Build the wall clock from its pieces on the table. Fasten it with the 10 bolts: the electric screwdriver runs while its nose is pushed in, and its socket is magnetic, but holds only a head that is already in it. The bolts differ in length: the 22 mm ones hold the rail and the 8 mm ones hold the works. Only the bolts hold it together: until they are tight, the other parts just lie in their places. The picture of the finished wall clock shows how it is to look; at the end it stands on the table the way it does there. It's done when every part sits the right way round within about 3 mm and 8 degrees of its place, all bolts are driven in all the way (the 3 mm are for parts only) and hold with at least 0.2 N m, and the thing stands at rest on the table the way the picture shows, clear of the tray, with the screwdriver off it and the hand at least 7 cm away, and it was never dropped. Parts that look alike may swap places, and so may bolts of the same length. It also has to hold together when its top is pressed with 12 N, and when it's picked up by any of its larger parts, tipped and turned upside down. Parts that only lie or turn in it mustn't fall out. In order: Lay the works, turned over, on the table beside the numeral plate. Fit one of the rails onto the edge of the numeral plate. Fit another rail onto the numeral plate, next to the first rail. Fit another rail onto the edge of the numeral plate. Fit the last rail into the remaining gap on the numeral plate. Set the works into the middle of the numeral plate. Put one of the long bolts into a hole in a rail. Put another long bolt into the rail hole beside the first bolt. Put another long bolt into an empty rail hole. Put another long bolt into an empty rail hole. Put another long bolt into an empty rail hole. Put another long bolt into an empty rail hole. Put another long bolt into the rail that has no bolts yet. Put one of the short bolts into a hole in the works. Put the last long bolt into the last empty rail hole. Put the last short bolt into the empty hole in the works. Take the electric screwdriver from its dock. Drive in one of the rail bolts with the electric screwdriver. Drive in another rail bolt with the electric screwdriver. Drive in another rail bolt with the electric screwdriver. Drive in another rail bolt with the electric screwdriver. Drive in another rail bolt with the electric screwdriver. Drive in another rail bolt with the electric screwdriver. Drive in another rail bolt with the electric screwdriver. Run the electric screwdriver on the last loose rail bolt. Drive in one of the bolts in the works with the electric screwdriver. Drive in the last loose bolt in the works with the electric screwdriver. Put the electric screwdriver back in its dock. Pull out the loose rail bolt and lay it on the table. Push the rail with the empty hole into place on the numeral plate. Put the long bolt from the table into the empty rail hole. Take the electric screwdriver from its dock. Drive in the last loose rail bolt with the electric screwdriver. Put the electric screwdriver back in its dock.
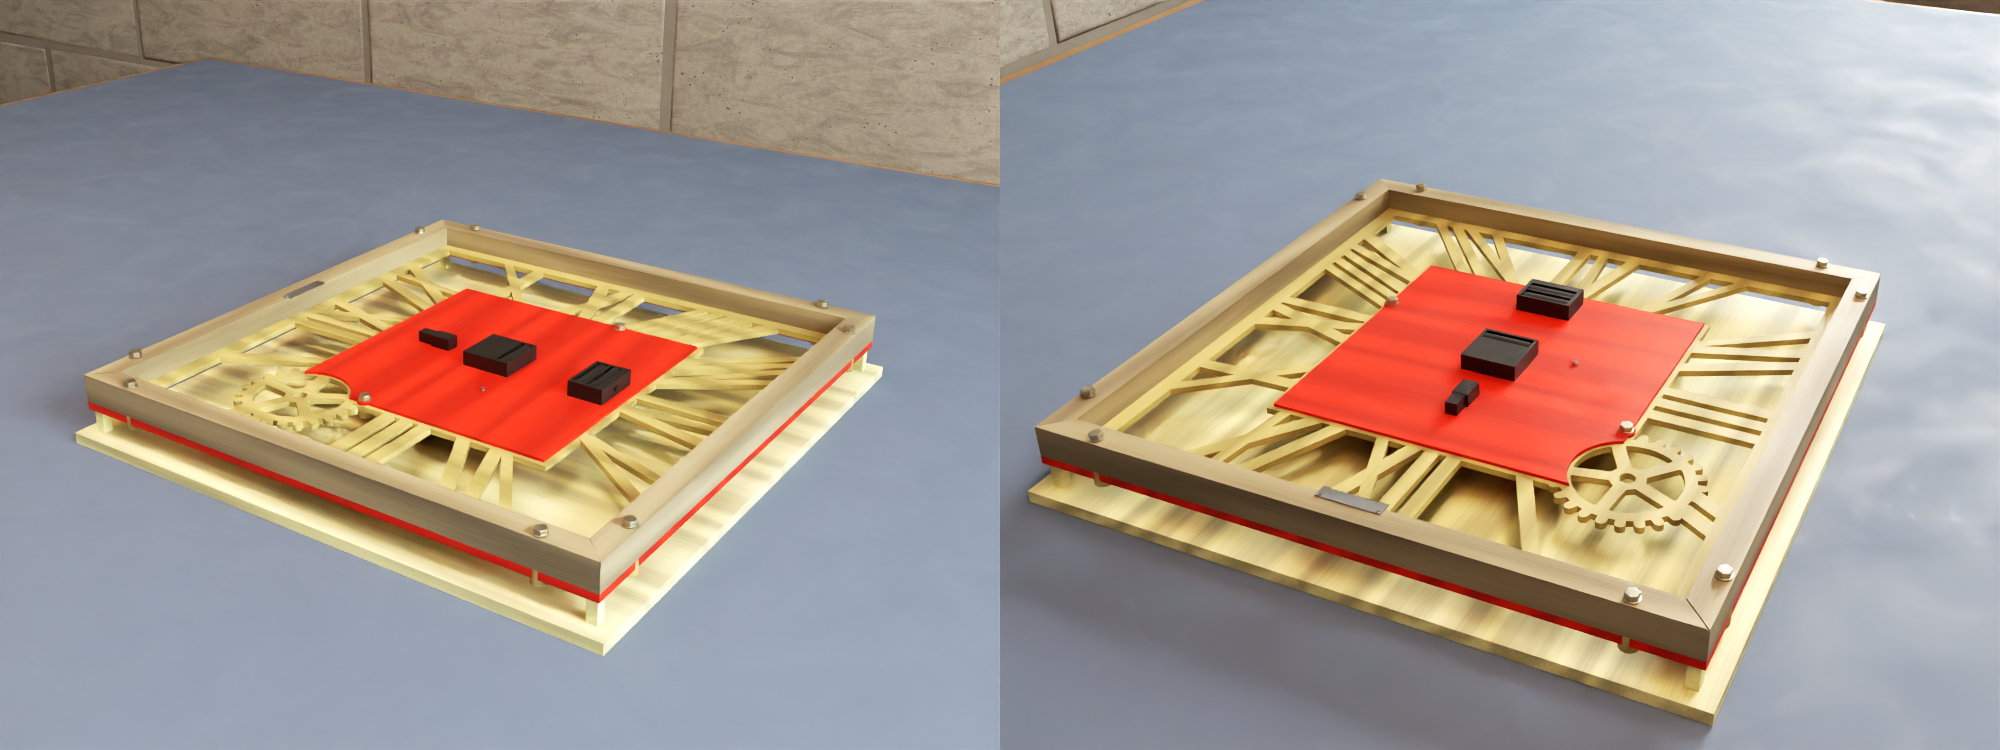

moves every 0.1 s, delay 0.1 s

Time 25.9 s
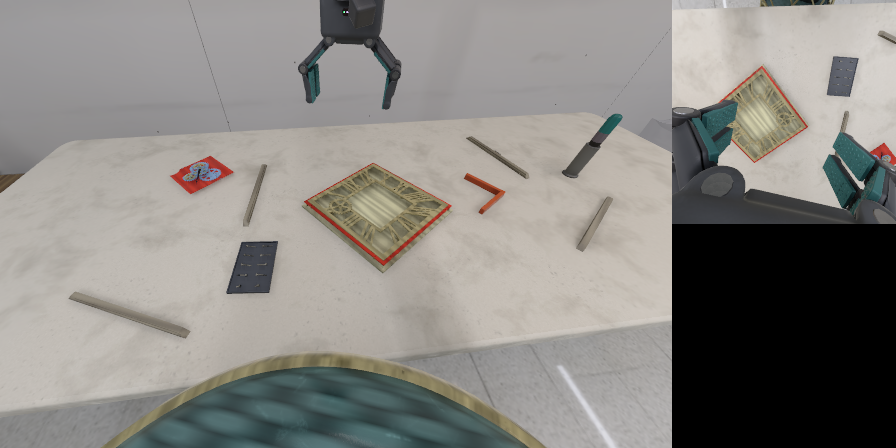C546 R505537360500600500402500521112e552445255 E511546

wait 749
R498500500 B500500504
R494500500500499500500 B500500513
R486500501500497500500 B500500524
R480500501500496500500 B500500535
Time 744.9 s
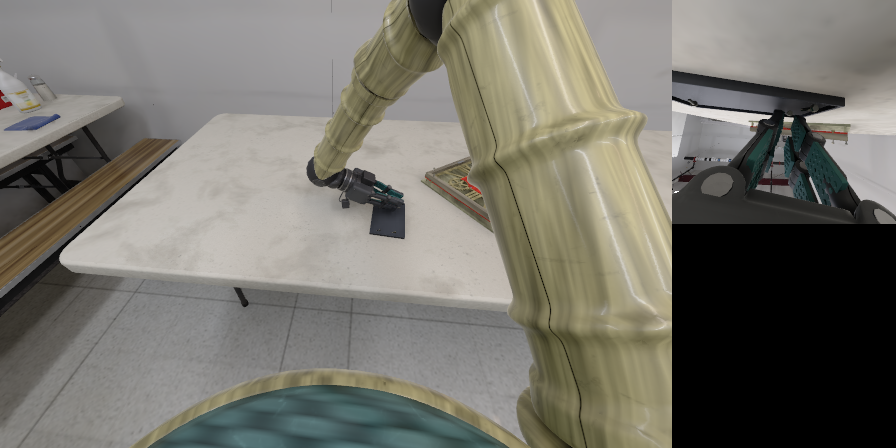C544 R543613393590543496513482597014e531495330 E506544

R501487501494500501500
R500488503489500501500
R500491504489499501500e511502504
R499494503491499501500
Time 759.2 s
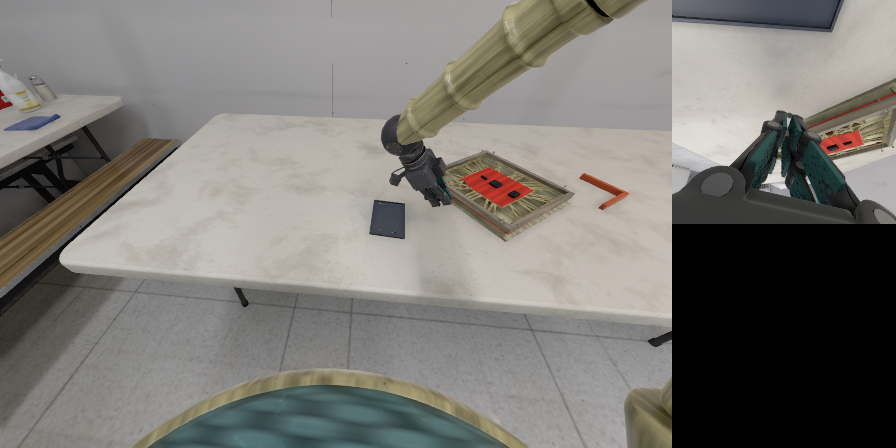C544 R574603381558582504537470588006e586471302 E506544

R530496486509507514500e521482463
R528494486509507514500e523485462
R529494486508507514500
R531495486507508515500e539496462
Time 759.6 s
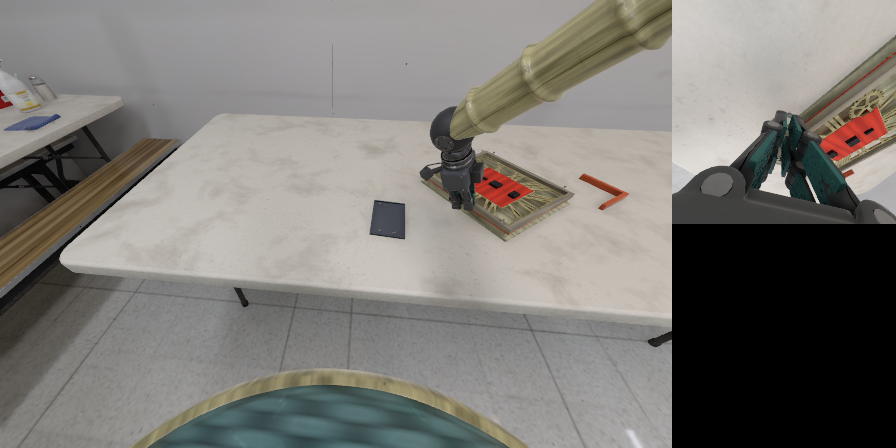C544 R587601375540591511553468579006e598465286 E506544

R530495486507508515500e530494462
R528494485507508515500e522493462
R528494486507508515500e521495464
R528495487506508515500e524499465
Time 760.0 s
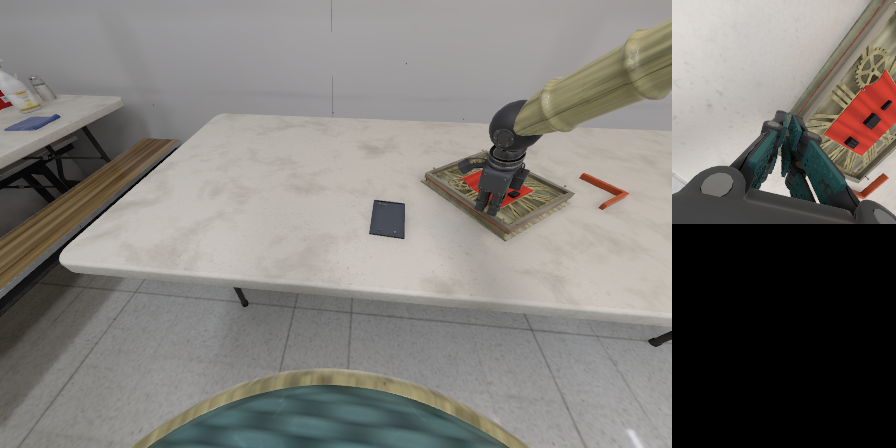C544 R600598368520596518568473568006e609462269 E506544

R530495487505508515500e528503465
R530494487505508515500e532507464
R531493487505508515500e535511463
R531494487504508515500e535514464
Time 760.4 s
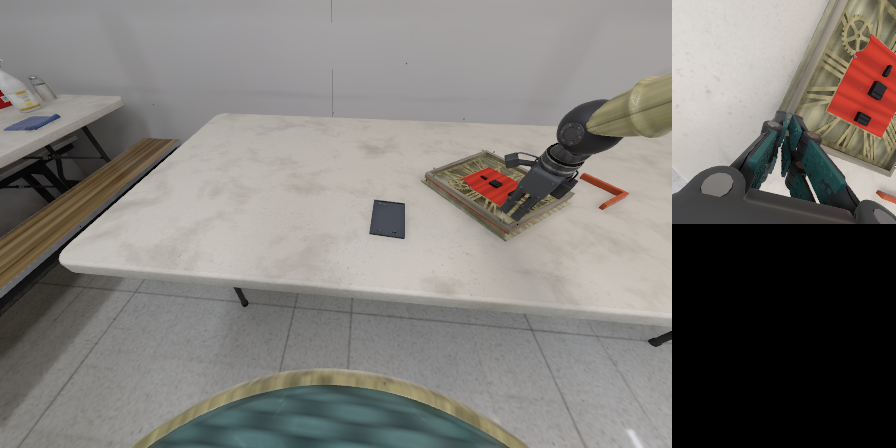C544 R613596363501597525581485557006e623465253 E506544

R527501488503507514500e524510475
R522509490502505512500e510505490
R514515494501504507500e504503502
R505517498
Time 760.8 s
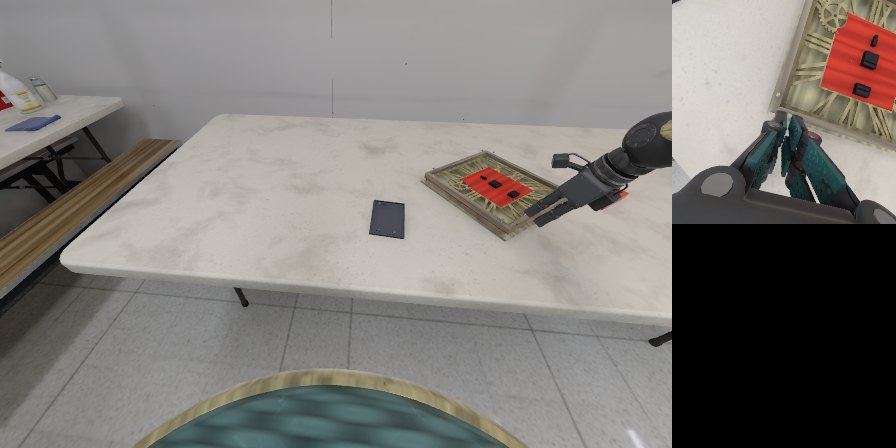C544 R624598358484594530587499549006e630469246 E506544

R501513500
hold
hold
hold
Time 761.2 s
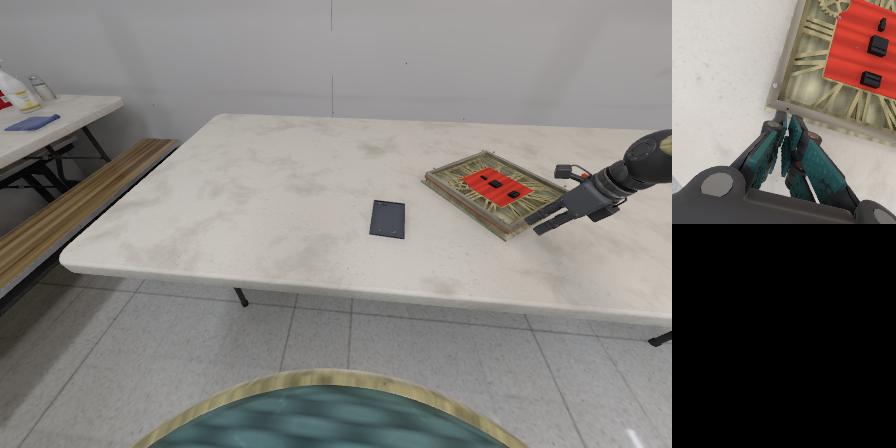C544 R624602357484594530588500548006e630470249 E506544

R499500500
hold
hold
hold
hold
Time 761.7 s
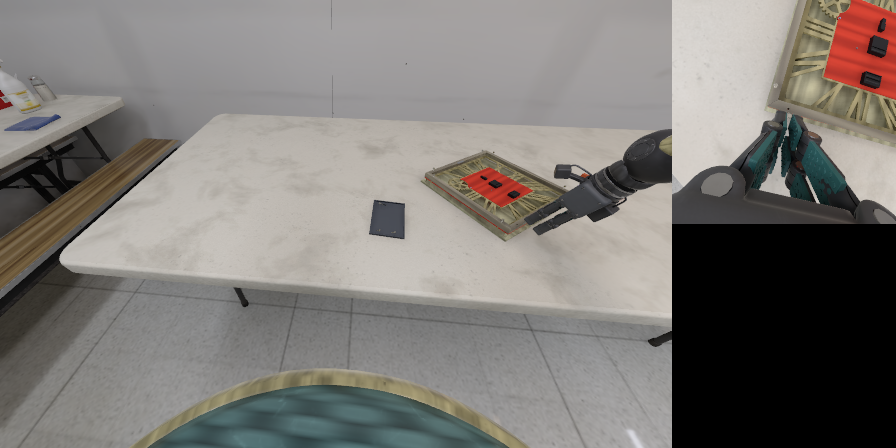C544 R624602357484594530588500548006e630470249 E506544

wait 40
R499501502
R497502506
R496503507
R496505505
R498504502501500501500
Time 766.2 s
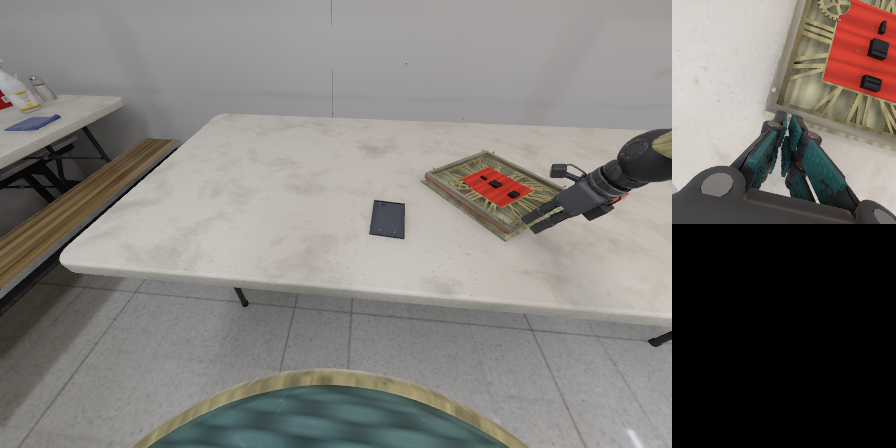C544 R623604359484594530588500548006e630470252 E506544

hold
hold
hold
hold
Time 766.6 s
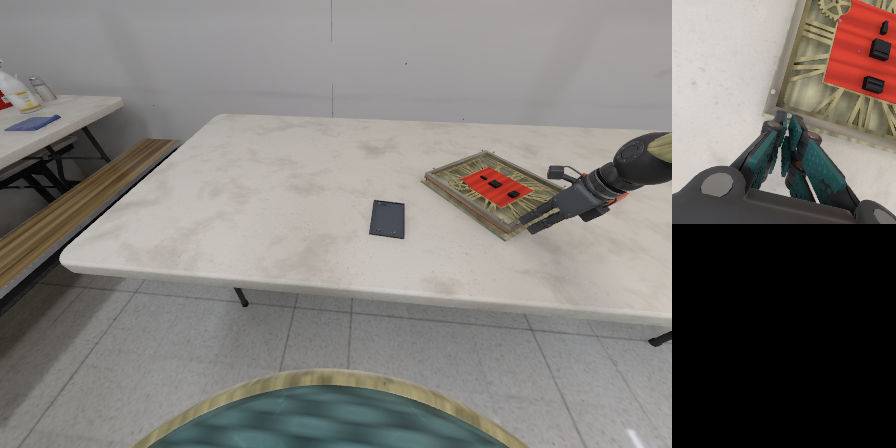C544 R623605360483594531588500548006e631471252 E506544

hold
hold
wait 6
R499500499
R499501499
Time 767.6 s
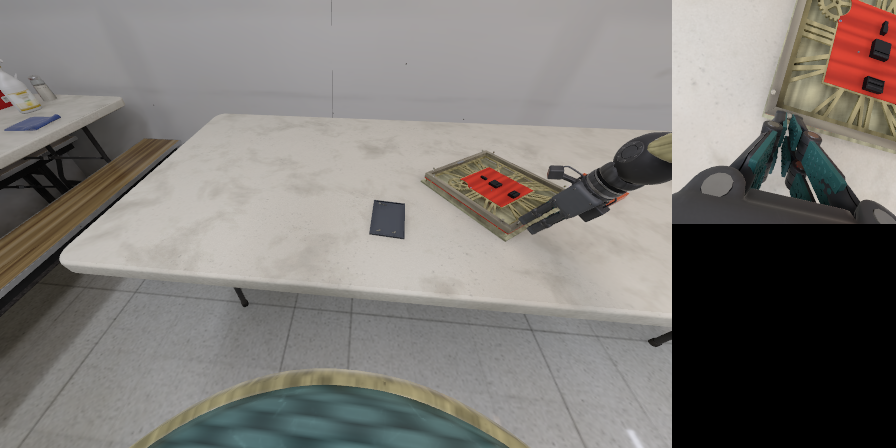C544 R623605360483594531588500548006e631471252 E506544

R499501500
R499501500
R499501501
R500501501
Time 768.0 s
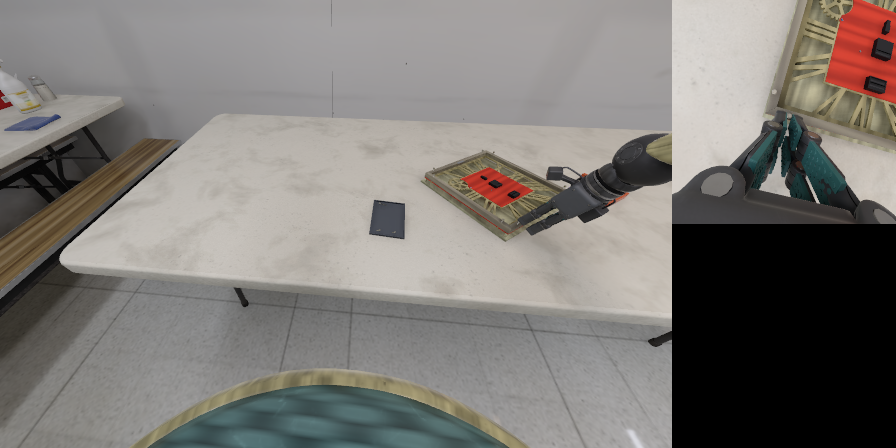C544 R623605360483594531588500548006e631471253 E506544

R500502501
hold
R500500500
hold
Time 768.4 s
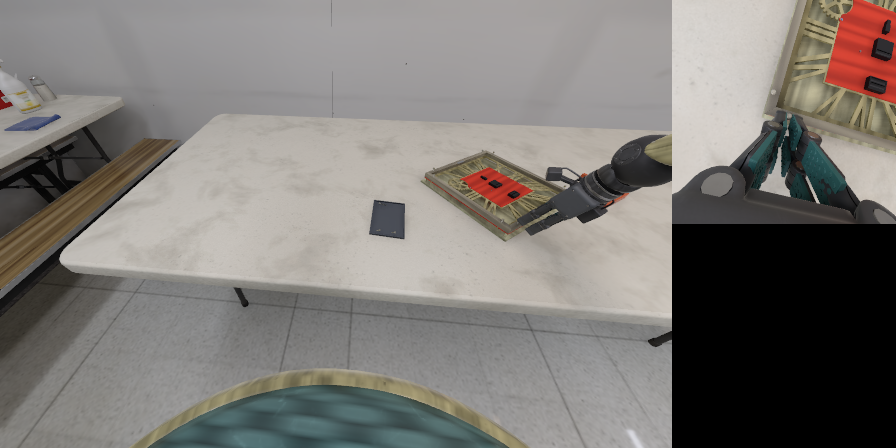C544 R623606360483594531588500548006e631471253 E506544

R499499500
R499499500
hold
hold
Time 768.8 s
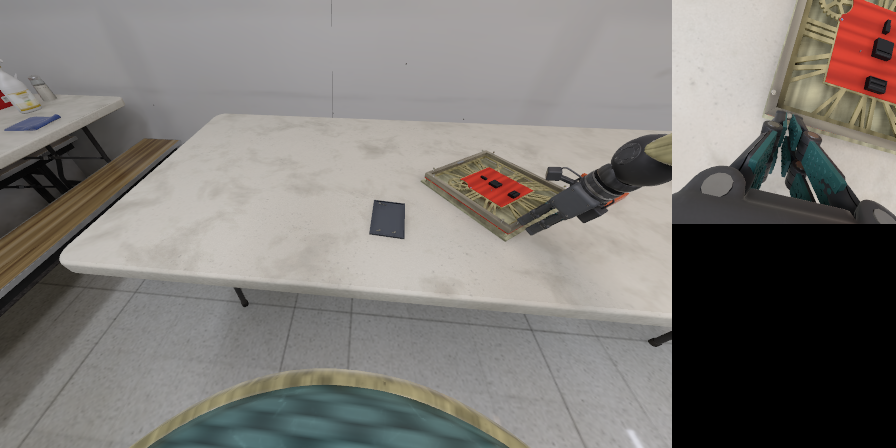C544 R623606360483594531588500548006e631471253 E506544

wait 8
R499500500
R499501500
R500502499
R500500500
hold
hold
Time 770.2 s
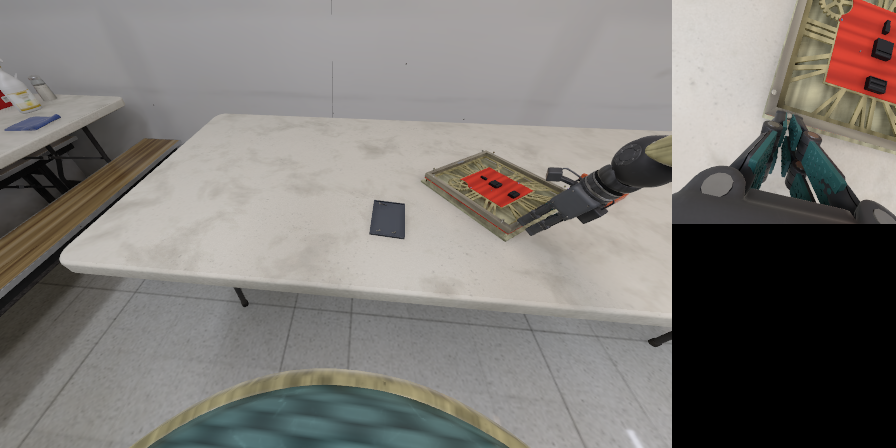C544 R623606360483594531588500548006e631471253 E506544

hold
hold
hold
hold
hold
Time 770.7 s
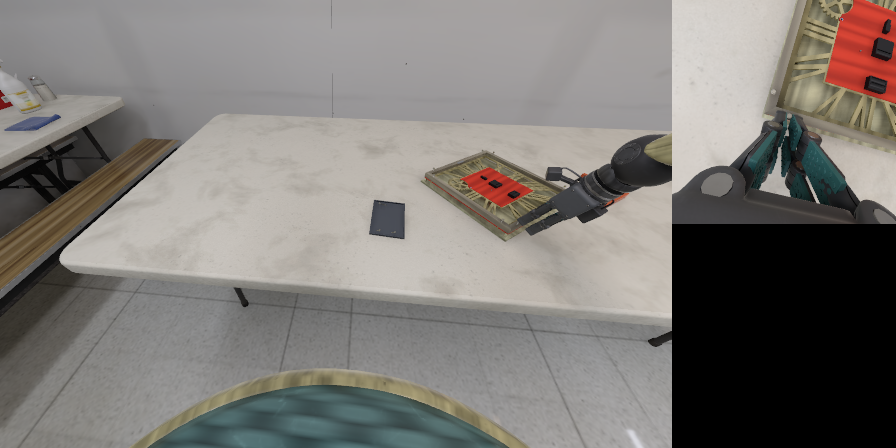C544 R623606360483594531588500548006e631471253 E506544

hold
hold
hold
hold
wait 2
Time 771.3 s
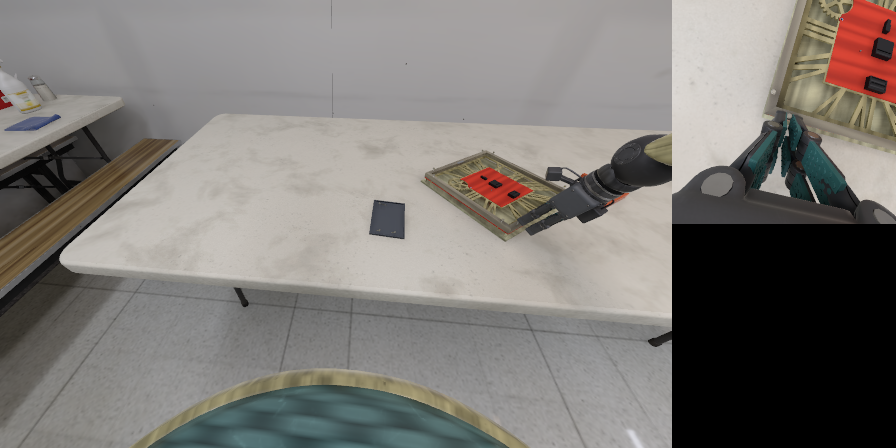C544 R623606360483594531588500548006e631471253 E506544

R499499499
R499497499
hold
hold
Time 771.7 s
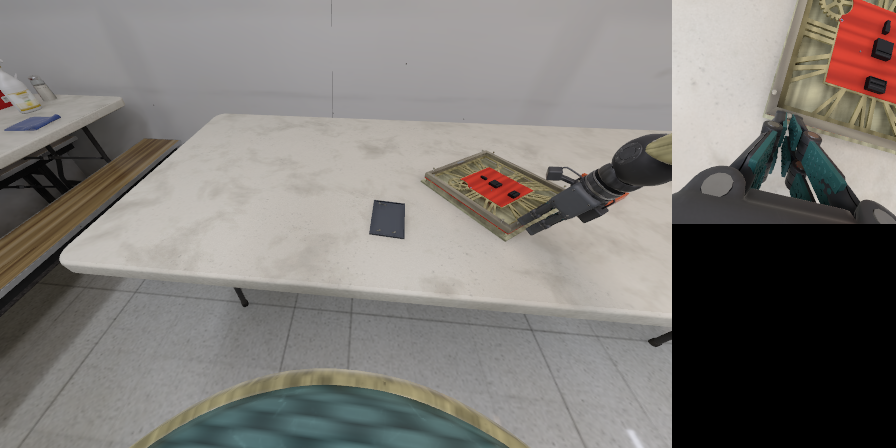C544 R623605360483594531588500548006e630471252 E506544

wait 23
R500499500
hold
R500500500
hold
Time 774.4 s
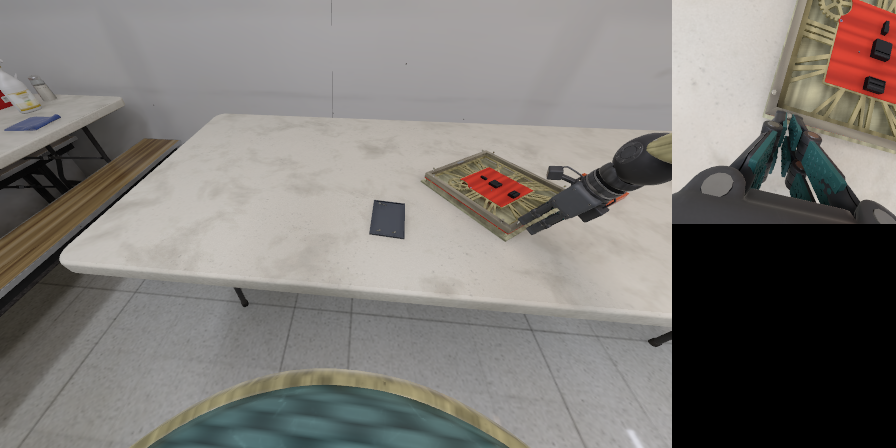C544 R623605360483594531588500548006e630471252 E506544

R500501500
hold
R501501500
hold
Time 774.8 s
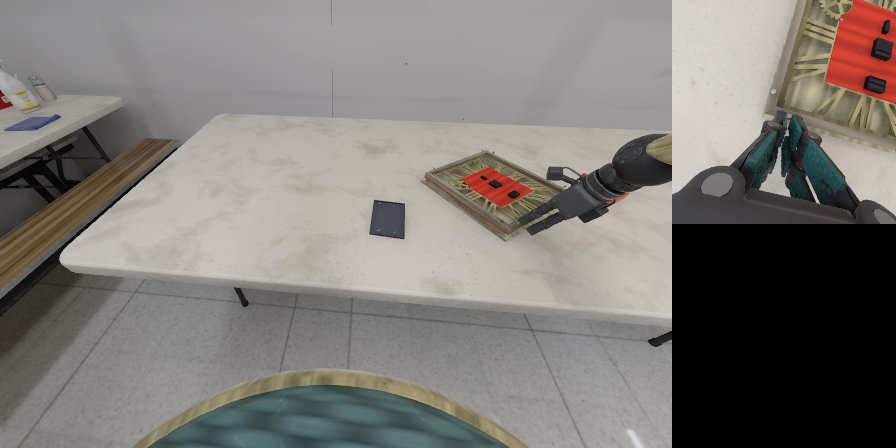C544 R623605360483594531588500548006e631471253 E506544

hold
R499500500
hold
hold
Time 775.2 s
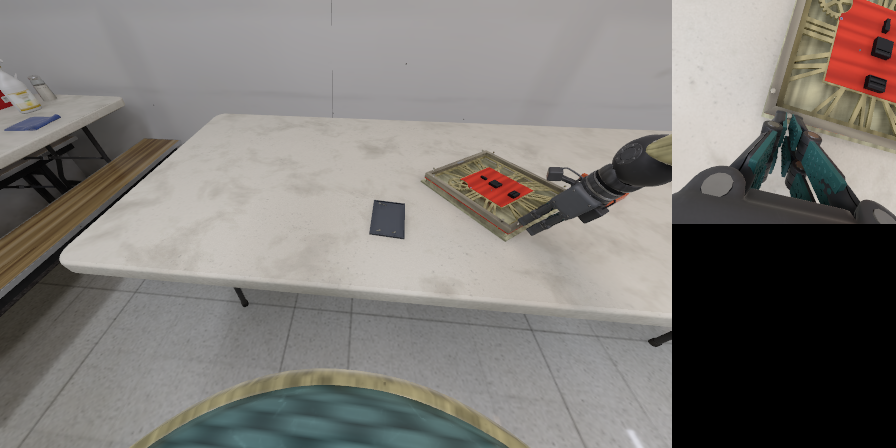C544 R623606360483594531588500548006e631471253 E506544

R500501500
hold
R500502500
R499501500
R499502500
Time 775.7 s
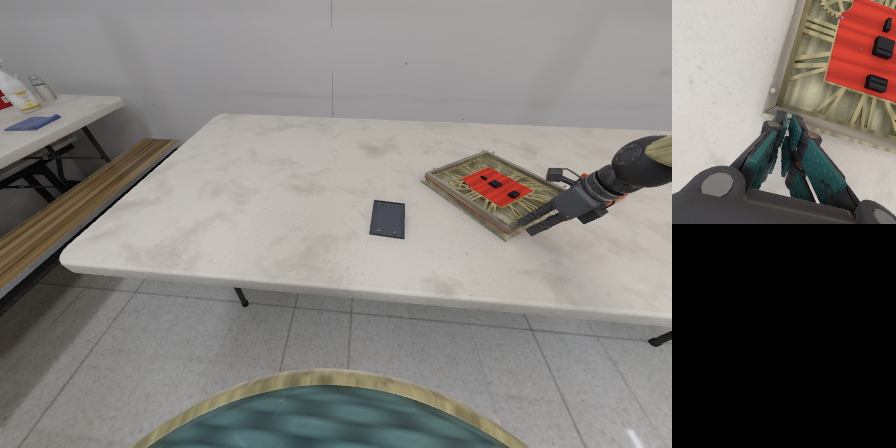C544 R623606360483594531588500548006e631471253 E506544

R499502500
R500503500
R500504500
R500504500
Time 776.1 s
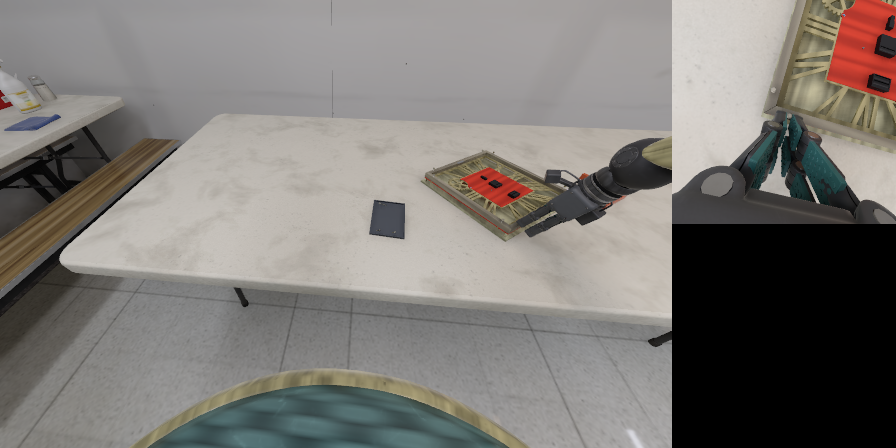C544 R623608360483594531588500548006e631472254 E506544

R499504500
hold
hold
hold
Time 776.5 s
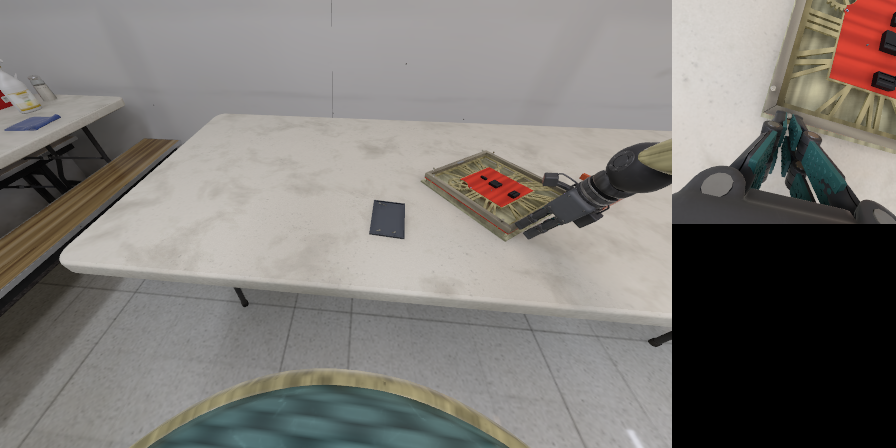C544 R623609360483594531588500548006e631472255 E506544

hold
R500500500
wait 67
R499499500500500500515
R499499500500500500506
R500497500
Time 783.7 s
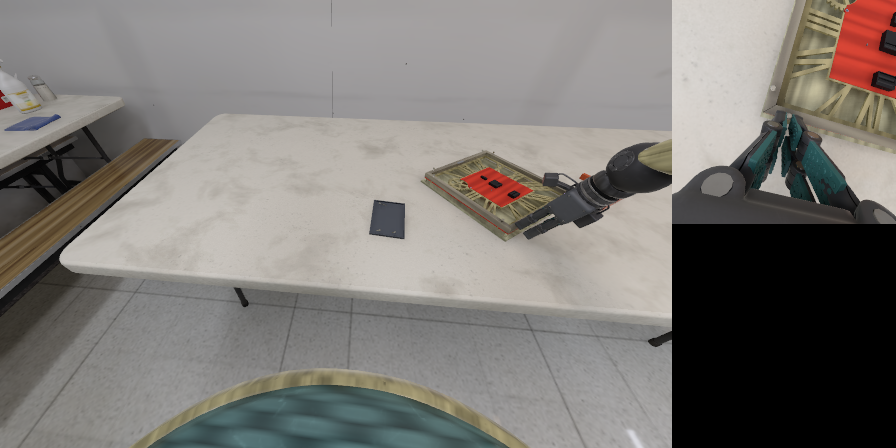C544 R623609360483594531588500548023e631472255 E506544

R501489500
R500480500500498499500
R495473500501493499500e502497482
R488475501502486499500
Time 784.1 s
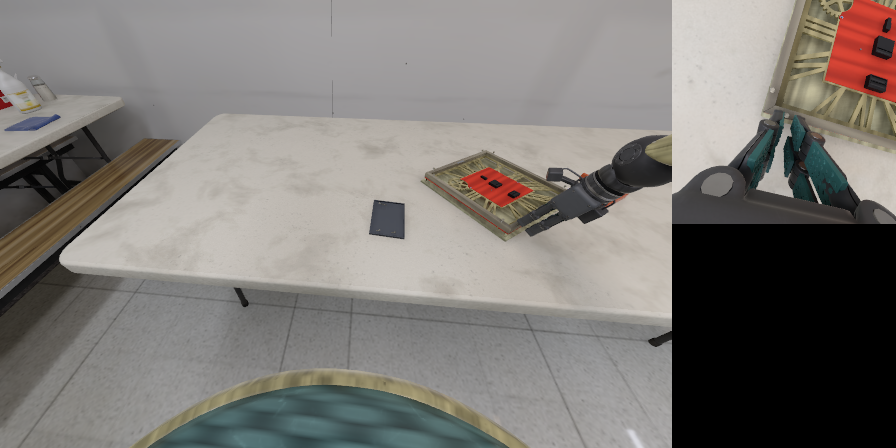C544 R623603360483594531587499550012e631470250 E506544

R484486503504478499500
R480497504505473498500e530524491
R478501504506470498500
R477500503507470499500
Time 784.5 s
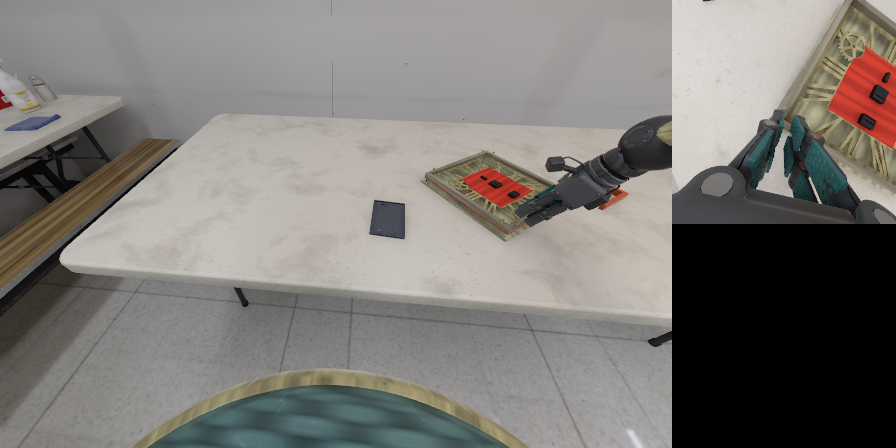C544 R616598361476592529565493576012e641478245 E506544

R477499503508470499500
R477500504509470499500e532534498
R478500503510471499500
R478500502511471500500e529537499
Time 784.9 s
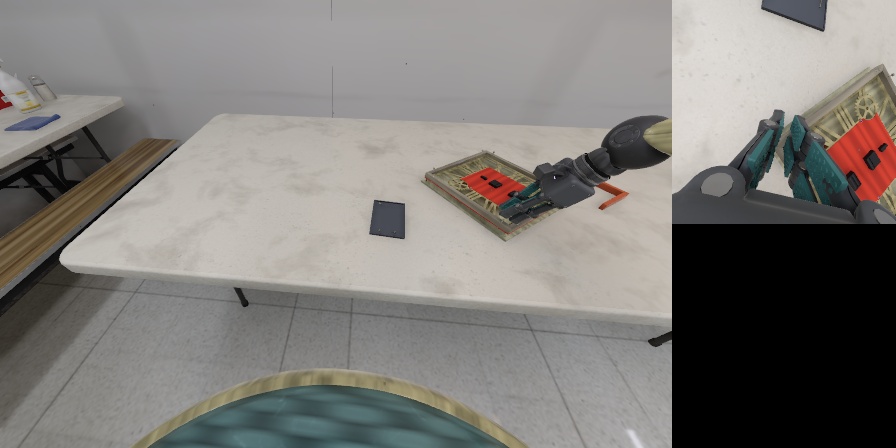C544 R606598363465590527525481595012e654492244 E506544

R477499502511471500500e527538501
R477498502512472500500
R477498503513472500500
R476499503514472500500e519534508
